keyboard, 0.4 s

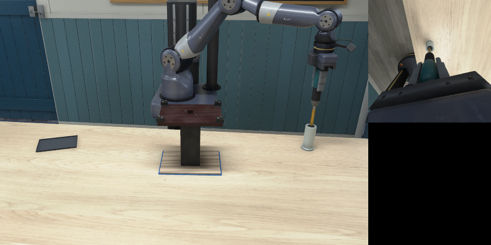R 463 400 1130, 0 100 0, 7 0 -100, 34. Base. Camera 649, 0 43 90, 100 1 0

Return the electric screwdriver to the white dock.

> a1 f34 s2 x34
